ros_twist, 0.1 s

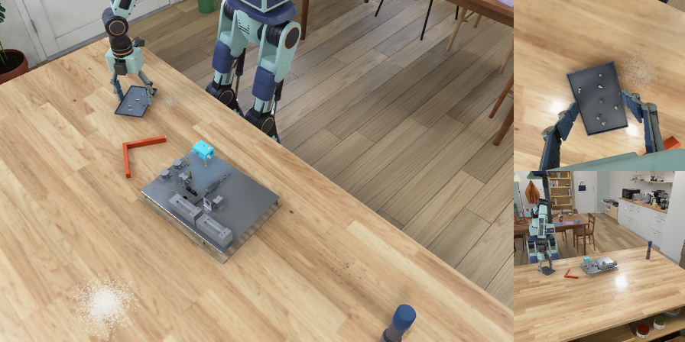R 552 11 790, 0 0 -100, -57 82 0, 95. Base. Camera 1067 1146 1765, -45 -48 -75, -72 69 0

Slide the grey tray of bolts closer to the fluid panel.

twist: {linear: {x: -0.062, y: 0.131, z: -0.005}, angular: {x: 0.00, y: 0.00, z: 0.00}}
gripper: {position: 0.080}
cmd_vel: {linear: {x: 0.000, y: 0.000}, angular: {z: 0.00}}
